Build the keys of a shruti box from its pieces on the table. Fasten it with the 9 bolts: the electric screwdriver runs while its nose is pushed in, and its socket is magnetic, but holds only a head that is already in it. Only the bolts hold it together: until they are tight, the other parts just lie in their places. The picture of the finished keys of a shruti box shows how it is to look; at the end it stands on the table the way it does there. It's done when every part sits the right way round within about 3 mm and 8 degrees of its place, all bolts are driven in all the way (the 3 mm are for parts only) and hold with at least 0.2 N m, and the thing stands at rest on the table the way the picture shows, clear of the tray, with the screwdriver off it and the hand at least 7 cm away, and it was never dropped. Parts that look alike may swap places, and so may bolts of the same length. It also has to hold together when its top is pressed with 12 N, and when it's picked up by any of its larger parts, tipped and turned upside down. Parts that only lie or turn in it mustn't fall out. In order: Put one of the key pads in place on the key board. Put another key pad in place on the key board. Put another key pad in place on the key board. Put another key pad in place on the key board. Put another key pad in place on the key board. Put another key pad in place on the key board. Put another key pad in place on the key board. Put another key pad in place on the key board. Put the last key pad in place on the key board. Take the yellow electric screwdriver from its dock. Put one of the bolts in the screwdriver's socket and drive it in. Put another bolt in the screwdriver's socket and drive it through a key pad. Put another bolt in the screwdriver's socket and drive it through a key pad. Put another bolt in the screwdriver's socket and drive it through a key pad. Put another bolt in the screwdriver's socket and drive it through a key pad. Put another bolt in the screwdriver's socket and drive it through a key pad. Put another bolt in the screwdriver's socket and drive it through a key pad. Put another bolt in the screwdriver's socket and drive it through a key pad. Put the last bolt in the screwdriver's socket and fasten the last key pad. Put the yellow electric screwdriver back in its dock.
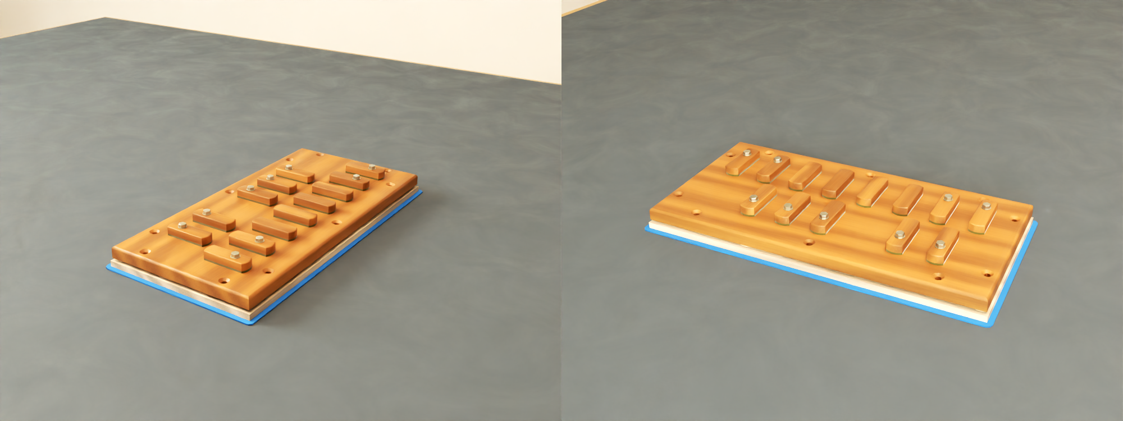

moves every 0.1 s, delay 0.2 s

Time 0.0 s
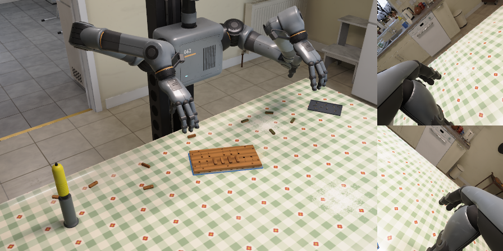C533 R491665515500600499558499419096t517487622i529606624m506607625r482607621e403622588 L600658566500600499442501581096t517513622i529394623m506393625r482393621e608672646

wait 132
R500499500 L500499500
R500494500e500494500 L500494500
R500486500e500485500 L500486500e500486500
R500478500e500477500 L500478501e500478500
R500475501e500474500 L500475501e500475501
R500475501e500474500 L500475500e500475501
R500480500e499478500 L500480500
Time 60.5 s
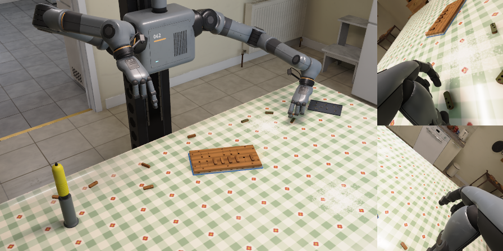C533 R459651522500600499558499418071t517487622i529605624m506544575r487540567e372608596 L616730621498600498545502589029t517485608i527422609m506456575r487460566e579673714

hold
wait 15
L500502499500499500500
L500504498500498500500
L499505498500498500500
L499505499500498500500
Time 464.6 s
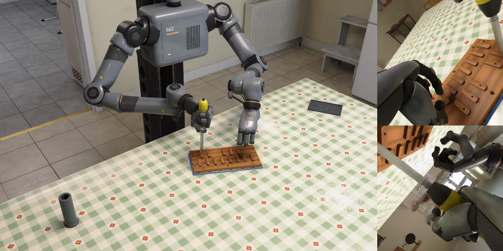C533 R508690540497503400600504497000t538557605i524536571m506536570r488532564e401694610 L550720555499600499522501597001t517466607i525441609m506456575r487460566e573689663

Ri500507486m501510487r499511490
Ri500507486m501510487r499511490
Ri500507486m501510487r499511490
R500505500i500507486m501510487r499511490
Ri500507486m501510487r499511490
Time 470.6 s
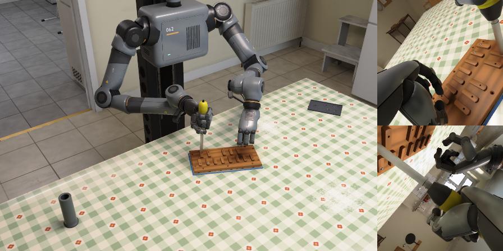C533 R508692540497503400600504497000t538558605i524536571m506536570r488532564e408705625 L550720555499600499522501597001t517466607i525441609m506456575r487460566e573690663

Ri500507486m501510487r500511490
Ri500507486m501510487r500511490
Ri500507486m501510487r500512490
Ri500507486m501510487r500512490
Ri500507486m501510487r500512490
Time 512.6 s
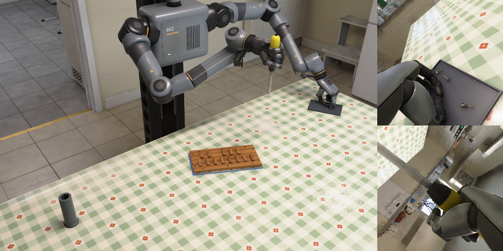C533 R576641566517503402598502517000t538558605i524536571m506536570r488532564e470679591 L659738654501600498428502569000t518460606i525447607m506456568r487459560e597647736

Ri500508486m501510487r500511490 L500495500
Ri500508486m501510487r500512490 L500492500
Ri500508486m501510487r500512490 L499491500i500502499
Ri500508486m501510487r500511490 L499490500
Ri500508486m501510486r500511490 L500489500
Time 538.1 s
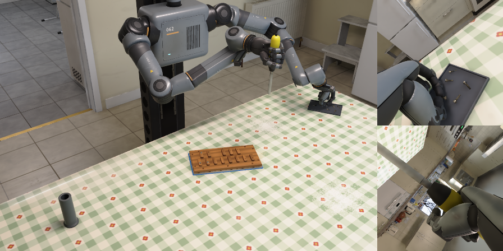C533 R576641566517503402598502517000t538558605i524537571m506536570r488532564e470679590 L655734649501600501424501435000t517460606i525447607m506456568r487459561e602662714

Ri500507486m501510487r500512490
Ri500507486m501510487r500511490
Ri500507486m501510487r500511490
Ri500507486m501510487r500511490
Ri500507486m501510487r500512490
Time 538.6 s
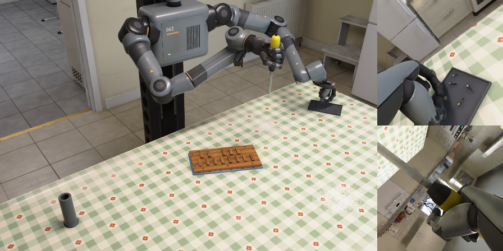C533 R576641566517503402598502517000t538558605i524537571m506536570r488532564e470679590 L655731649501600501424501435000t517460606i525447607m506456568r487459561e602661714

Ri500507486m501510487r500512490
Ri500507486m501510487r500511490
Ri500507486m501510487r500511490
Ri500507486m501510487r500511490
Ri500507485m501510487r500511490 Lt501499500
Ri500507485m501510487r500511490
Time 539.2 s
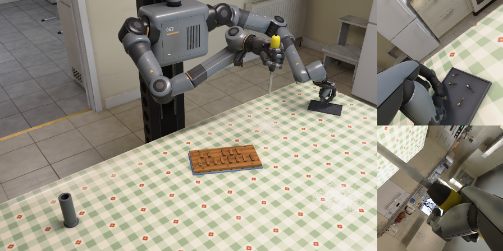C533 R576641566517503402598502517000t538558605i524537571m506536570r488532564e470679590 L655731649501600501424501435000t517460606i525447607m506456568r487459561e602661714

Ri500507485m501510487r500511490
Ri500507486m501510487r500511490
Ri500507486m501510487r500512490
Ri500507486m501510487r500512490
Ri500507486m501510487r500511490
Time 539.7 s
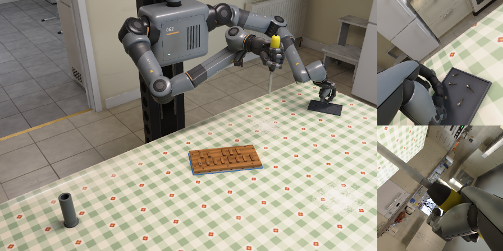C533 R576641566517503402598502517000t538558605i524536571m506536570r488532564e470679590 L655731649501600501424501435000t518460606i525447607m506456568r487459561e602661714

Ri500507486m501510487r500511490
Ri500507486m501510487r500511490
Ri500507486m501510487r500511490
Ri500507486m501510487r500511490
Ri500507486m501510487r500511490
Ri500507486m501510487r500511490
Ri500507486m501510487r500511490
Ri500507486m501510487r500511490
Ri500507486m501510487r500511490
Ri500507486m501510487r500511490
Ri500507486m501510487r500511490 Li500502499
Ri500507486m501510487r500511490
Ri500507486m501510487r500511490
Ri500507486m501510487r500511490
Ri500507486m501510487r500511490
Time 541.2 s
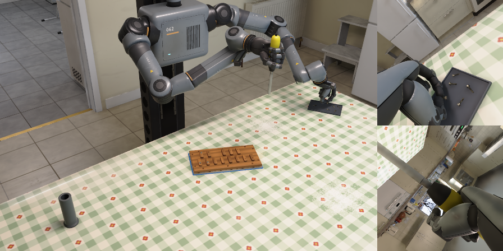C533 R576641566517503402598502517000t538558605i524536571m506536570r488532564e470679590 L655731649501600501424501435000t518460606i525447607m506456568r487459561e602661714

Ri500507486m501510487r500511490
Ri500507486m501510487r500511490
Ri500507486m501510487r500511490
Ri500507486m501510487r500511490
Ri500507486m501510487r500511490
Ri500507486m501510487r500511490
Ri500507486m501510487r500511490
Ri500507486m501510487r500511490
Ri500507486m501510487r500511490
Ri500507486m501510487r500511490
Ri500507486m501510487r500511490
Ri500507486m501510487r500511490
Ri500507486m501510487r500511490
Ri500507486m501510487r500511490
Ri500507486m501510487r500511490 L500497500500505500500
Ri500507486m501510487r500511490 L500494500500513500500
Ri500507486m501510487r500511490 L499491501500521500500
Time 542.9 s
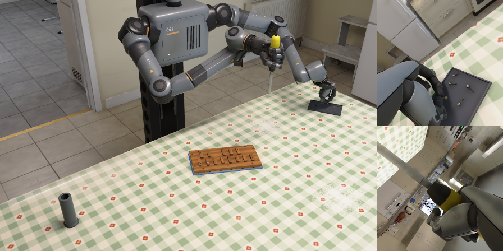C533 R576641566517504402598502517000t538558605i524536571m506536570r488532564e470679590 L655731649501600501422501437000t518460606i525447607m506456568r487459561e602660715

Ri500507486m501510487r500511490 L499488501500528500500
Ri500507486m501510487r500511490 L499486500500531500500
Ri500507486m501510487r500511490 L499486500499531500500
Ri500507486m501510487r500511490 L500487500499531500500e496465519
Ri500507486m501510487r500511490e500500500 L500487499500531500500
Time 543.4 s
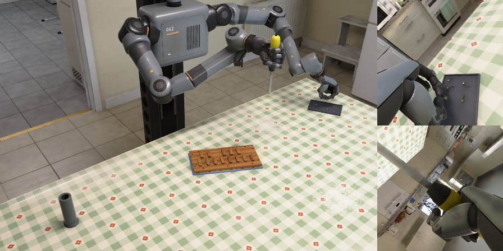C533 R576641566517503402598502517000t538558605i524536571m506536570r488532564e470679590 L655725650501600500402501482000t518460606i525447607m506456568r487459561e601648726

Ri500507486m501510487r500511490 L499486500500531500500i500502499
Ri500507486m501510487r500511490 L499488501500531501500
Ri500507486m501510487r500511490 L499485499499531501500
Ri500507486m501510487r500511490 L496484496499530501500
Ri500507486m501510487r500511490 L487483488499525500500i500502499
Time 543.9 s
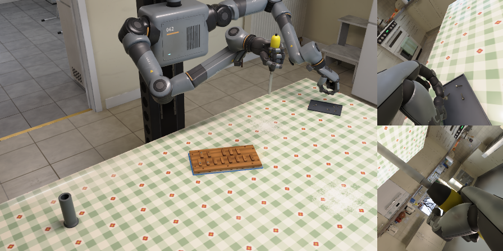C533 R576641566517503402598502517000t538558605i524536571m506536570r488532564e470679590 L656718650501600500408501539000t518460606i524447607m506456568r487459561e598631733

Ri500507486m501510487r500511490 L474483478499517500500
Ri500507486m501510487r500511490 L466485471499509502500
Ri500507486m501510487r500511490 L464487468498504506500t500498500
Ri500507486m501510487r500512490 L465491467496501512500
Ri500507486m501510487r500512490 L466495468494500518500
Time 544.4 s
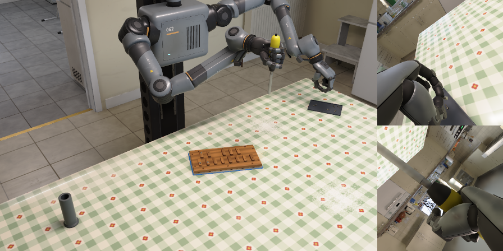C533 R576641566517503402598502517000t538558605i524536571m506536570r488532564e470679590 L643710638497600498423499563000t518460606i524447608m506456568r487459561e597626732

Ri500507486m501510487r500511490 L467497470491501524500i500503499
Ri500507486m501510487r500511490 L470499473490501528500i500503498
Ri500507486m501510487r500511490 L471500475490501529500e507517489
Ri500507486m501510487r500511490e500500500 L472501475490501529500t501498499i500503498
Ri500507486m501510487r500511490 L472502476490501530500e506527486
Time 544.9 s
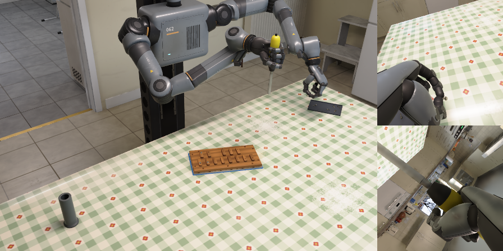C533 R576641566517504402598502517000t538558605i524536571m506536570r488532564e470678591 L624708622455588484429476566000t517459607i524448608m506456568r487459561e601636728

Ri500507486m501510487r500511490 L472502476490501530500
Ri500507486m501510487r500511490 L473499475490501529500
Ri500507486m501510487r500511490 L471502477491501530500
Ri500507486m501510487r500511490 L469504476491501530500
Ri500507486m501510487r500511490 L469504474491501530500t501498500
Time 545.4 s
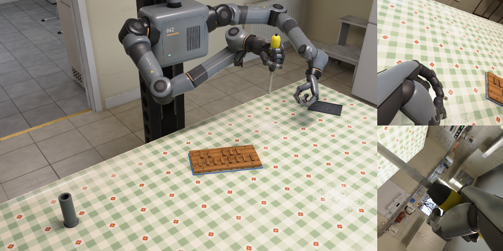C533 R576641566517503402598502517000t538558605i524536571m506536570r488532564e471680590 L606708608416547473451455574000t518459606i524448608m506456568r487459561e603653719

Ri500507486m501510487r500511490 L468504472491501530500
Ri500507486m501510487r500511490 L466504471491501529500
Ri500507486m501510487r500511490 L463504471492501526500
Ri500507486m501510487r500511490 L462504472493501522500e483531475
Ri500507486m501510487r500511490 L464505476496500516500
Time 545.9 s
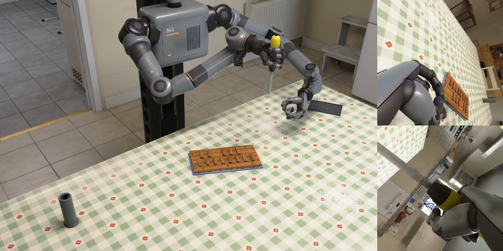C533 R576641566517504402598502517000t538558605i524536571m506536570r488532564e471680590 L588708592404492472480448583000t518459607i524448608m506456568r487459561e597677706

Ri500507486m501510487r500511490 L468506480498500508500
Ri500507486m501510487r500511490 L472506483499500503500
Ri500507486m501510487r500511490 L474505486
Ri500507486m501510487r500511490 L481503491
Ri500507486m501510487r500511490 L491501496
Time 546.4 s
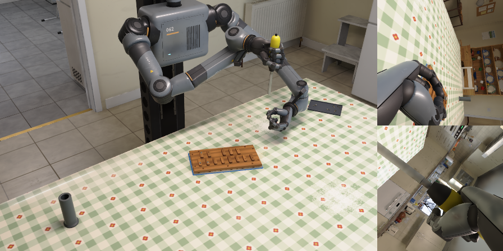C533 R576641566517504402598502517000t538558605i524536571m506536570r488532564e470679590 L571711582407476473489450586000t518459607i524448608m506456568r487459561e591685698

Ri500507486m501510487r500511490
Ri500507486m501510487r500511490
Ri500507486m501510487r500511490
Ri500507486m501510487r500511490
Ri500507486m501510487r500511490
Ri500507486m501510487r500511490
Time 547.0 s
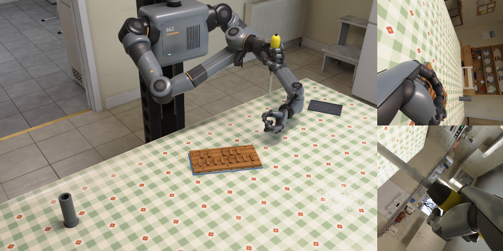C533 R576641566517503402598502517000t538558605i524536571m506536570r488532564e470679590 L568711581407476473488450586000t518459607i524448608m506456568r487459561e591686697

Ri500507486m501510487r500511490
Ri500507486m501510487r500511490
Ri500507486m501510487r500511490
Ri500507486m501510487r500511490 L499499500
Ri500507486m501510487r500511490
Ri500507486m501510487r500512490
Ri500507486m501510487r500512490
Ri500507486m501510487r500511490
Ri500507486m501510487r500511490
Ri500507486m501510487r500511490
Ri500507486m501510487r500511490
Ri500507486m501510487r500511490
Ri500507486m501510487r500511490
Ri500507486m501510487r500511490
Ri500507486m501510487r500511490
Ri500507486m501510487r500511490
Ri500507486m501510487r500511490
Ri500507486m501510487r500511490
Ri500507486m501510487r500511490
Ri500507486m501510487r500511490
R496506499502504500500i500507486m501510487r500511490
R491518496504509499500i500508486m501510487r500511490e498505504
R487527494505513499500i500508486m501510487r500511490e496502500
R485530492506516498500i500507486m501510487r500511490
R485531492506517498500i500507486m501510487r500511490e501503502
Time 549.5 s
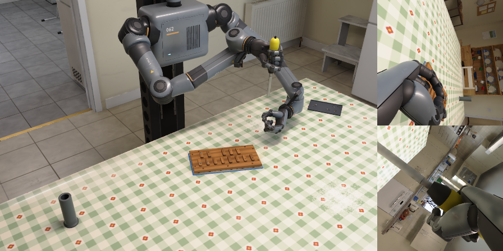C533 R573646565509507401600501509000t538558605i524536571m506536570r488532564e469680591 L568711581407476473488450586000t518459607i524448608m506456568r487459561e590686697

R485532493506517498500i500507486m501510487r500512490e501500500
R486529493505515497500i500507486m501510487r500512490
R489524496505511497500i500507486m501510487r500511490
R493518498504507499500i500507486m501510487r500511490
R496512500i500507486m501510487r500511490
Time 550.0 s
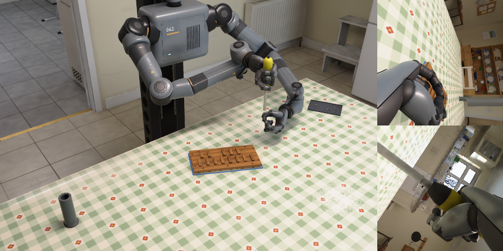C533 R564663560481516403598497480000t538558605i524536571m506536570r488532564e469683593 L568711580407476473488449586000t518459607i524448608m506456568r487459561e591686697

R499506501i500508486m501510487r500512490
Ri500508486m501510487r500512490
Ri500507486m501510487r500511490
Ri500507486m501510487r500511490
Ri500507486m501510487r500511490
Ri500507486m501510487r500512490
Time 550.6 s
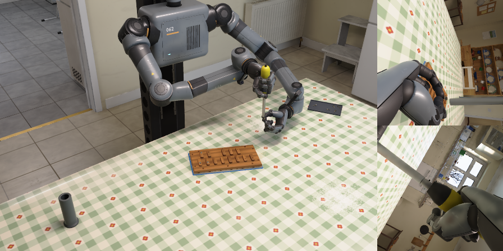C533 R563668560477518404597497476000t538558605i524536571m506536570r488532564e469684594 L568711580407476473488450586000t518459607i524448608m506456568r487459561e591686697

Ri500508486m501510487r500512490
Ri500508486m501510487r500511490
Ri500507486m501510487r500511490
R500500500500500499500i500507486m501510487r500511490
Ri500507486m501510487r500511490
Ri500508486m501510487r500512490
Ri500508486m501510487r500512490
Ri500507486m501510487r500511490
Ri500507486m501510487r500511490
Ri500507486m501510487r500511490
Ri500508486m501510487r500512490
Ri500508486m501510487r500512490
R500499499i500507486m501510487r500511490
R501500497i500507486m501510487r500511490
R501500496i500507486m501510487r500511490
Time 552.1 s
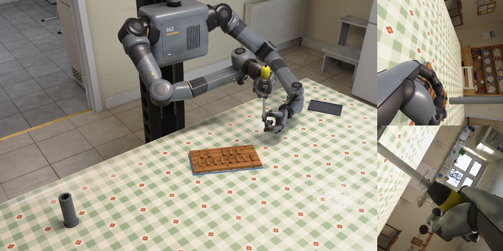C533 R563668560477518404597496476000t538558605i524536571m506536570r488532564e469684594 L568711581407476473488450586000t518459607i524448608m506456568r487459561e591686697

R500501498i500508486m501510487r500512490
Ri500508486m501510487r500512490
R500501501i500507486m501510487r500511490
Ri500507486m501510487r500511490
Ri500507486m501510487r500511490
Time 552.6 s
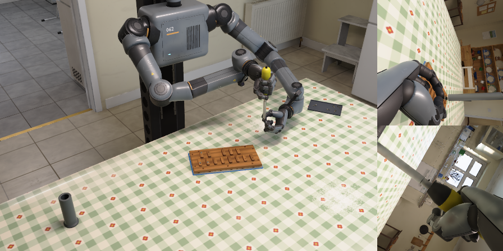C533 R564669559477517404597496476000t538558605i524536571m506536570r488532564e469684594 L568711581407476473488450586000t518459607i524448608m506456568r487459561e591686697

Ri500508486m501510487r500512490
Ri500508486m501510487r500512490
Ri500507486m501510487r500511490
Ri500507486m501510487r500511490
Ri500507486m501510487r500511490
Ri500508486m501510487r500512490
Ri500508486m501510487r500512490
Ri500507486m501510487r500511490
Ri500507486m501510487r500511490
Ri500507486m501510487r500511490
Ri500508486m501510487r500512490
Ri500508486m501510487r500512490
Ri500507486m501510487r500511490
R498499501i500507486m501510487r500511490
Ri500507486m501510487r500511490
R499500501i500508486m501510487r500512490
Ri500508486m501510487r500512490
Ri500507486m501510487r500511490
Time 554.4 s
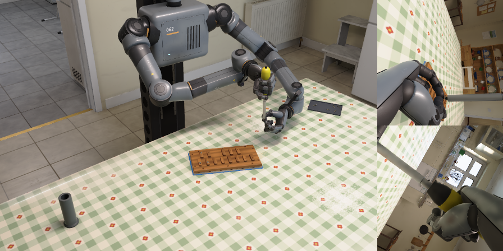C533 R563669559477518404597496476000t538558605i524536571m506536570r488532564e469685594 L568711581407476473488450586000t518459607i524448608m506456568r487459561e591686697

R500500500i500507486m501510487r500511490
R500500501i500507486m501510487r500511490
R500500501i500508486m501510487r500511490 Li500504498
R501500501i500508486m501510487r500512490
R501500501i500507486m501510487r500512490
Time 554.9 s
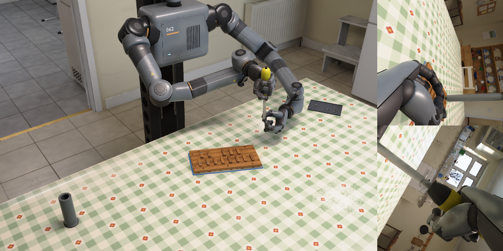C533 R563669559477518404597496476000t538558605i524536571m506536570r488532564e469685594 L568711581407476473488449586000t518459607i524448608m506456568r487459561e591686697

R502499503499500501500i500507486m501510487r500511490 Li500504497
R504497504498500503500i500507486m501510487r500511490
R507496505497500505500i500508486m501510487r500511490
R509496505496500507500i500508486m501510487r500512490
R510496506496500508500i500508486m501510487r500512490e512490500
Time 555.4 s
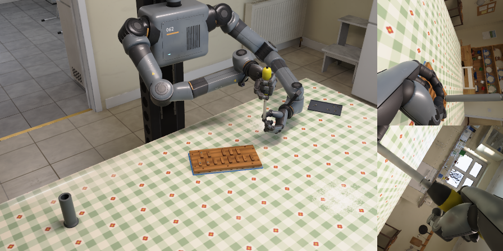C533 R565669560477515404597499476000t538558605i524536571m506536570r488532564e471684594 L568711580407476473488450586000t518459607i524448608m506456568r487459561e591686697

R511497507496500508500i500507486m501510487r500511490
R510497507496500507500i500507486m501510487r500511490
R510498507496500507500i500507486m501510487r500511490
R510499507496500507500i500508486m501510487r500512490
R509499506496500507500i500508486m501510487r500512490
